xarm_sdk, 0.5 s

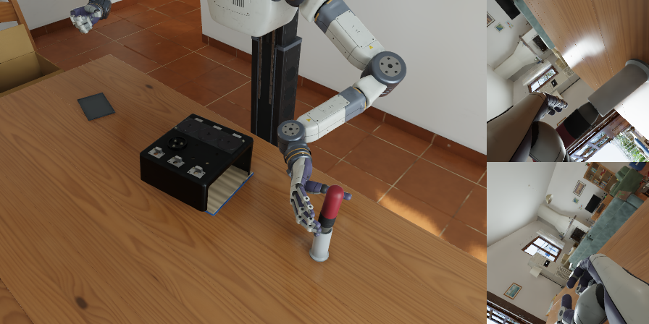R 441 -333 1070, 15 97 17, 99 -15 0, 3, tips 17 34 107, 18 60 108, 7 43 74, -10 40 66, -21 39 59. L 496 649 919, 0 100 -9, -99 1 15, 96, tips 15 12 123, 21 -106 124, 4 -106 125, -12 -107 121, -28 -103 103. Base. Camera 1078 919 1611, -55 -50 -66, -67 74 0
right.set_servo_cartesian([441.2, -332.7, 1069.5, 0.9, -80.3, -99.8])
right.set_gripper_position(26)
right.move_thumb(17.1, 33.9, 106.7)
right.move_index(18.0, 60.2, 108.3)
right.move_middle(6.6, 43.4, 73.8)
right.move_ring(-10.0, 40.2, 66.1)
right.move_little(-21.3, 39.1, 59.2)
left.set_servo_cartesian([496.1, 649.0, 919.1, 121.3, 80.2, -148.9])
left.set_gripper_position(850)
left.move_thumb(14.8, 11.9, 122.8)
left.move_index(21.1, -105.5, 124.2)
left.move_middle(4.3, -106.1, 125.3)
left.move_ring(-12.3, -106.8, 121.4)
left.move_little(-28.0, -102.8, 103.1)
base.move(0.0, 0.0, 0.0)

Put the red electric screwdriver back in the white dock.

right.set_servo_cartesian([441.2, -332.7, 1069.5, 0.7, -80.3, -99.5])
right.set_gripper_position(28)
right.move_thumb(17.1, 33.3, 107.3)
right.move_index(17.9, 60.1, 108.2)
right.move_middle(6.5, 43.6, 73.9)
right.move_ring(-10.0, 40.6, 65.9)
right.move_little(-21.6, 39.4, 58.6)
left.set_servo_cartesian([495.4, 611.4, 965.6, 121.2, 80.2, -148.9])
left.move_thumb(14.9, 11.9, 122.7)
left.move_index(21.3, -104.9, 124.9)
left.move_middle(4.3, -106.3, 125.3)
left.move_ring(-12.2, -106.4, 121.2)
left.move_little(-28.3, -104.4, 102.1)
base.move(0.0, -0.1, 0.0)
